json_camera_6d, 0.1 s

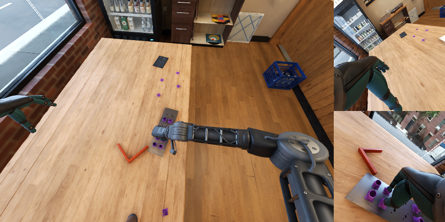R -41 158 667, 2 46 89, -93 -32 19, 11, tips 15 29 124, 15 65 125, 7 43 74, -10 40 66. L -493 21 453, 0 49 87, -14 86 -48, 96, tips 15 12 123, 21 -106 124, 4 -106 125, -13 -107 122. Base. Head 8 61. Camera 691, 0 -49 -87
{"right": {"position": [-0.041, 0.158, 0.667], "rotation": [-0.372, 0.828, -0.419, -0.928, -0.322, 0.188], "gripper": 0.011, "thumb": [0.015, 0.029, 0.124], "index": [0.015, 0.065, 0.125], "middle": [0.007, 0.043, 0.074], "ring": [-0.010, 0.040, 0.066]}, "left": {"position": [-0.493, 0.021, 0.453], "rotation": [0.990, 0.120, -0.068, -0.138, 0.864, -0.485], "gripper": 0.096, "thumb": [0.015, 0.012, 0.123], "index": [0.021, -0.106, 0.124], "middle": [0.004, -0.106, 0.125], "ring": [-0.013, -0.107, 0.122]}, "base": [0.000, 0.000, 0.000], "head": [0.138, 1.060]}

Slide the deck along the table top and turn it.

{"right": {"position": [-0.043, 0.158, 0.666], "rotation": [-0.379, 0.825, -0.419, -0.925, -0.331, 0.186], "gripper": 0.031, "thumb": [0.023, 0.020, 0.126], "index": [0.011, 0.089, 0.126], "middle": [0.007, 0.043, 0.074], "ring": [-0.010, 0.040, 0.066]}, "left": {"position": [-0.495, 0.021, 0.453], "rotation": [0.990, 0.120, -0.067, -0.138, 0.864, -0.485], "gripper": 0.096, "thumb": [0.015, 0.012, 0.123], "index": [0.021, -0.106, 0.124], "middle": [0.004, -0.106, 0.125], "ring": [-0.013, -0.107, 0.122]}, "base": [0.000, 0.000, 0.000], "head": [0.139, 1.059]}
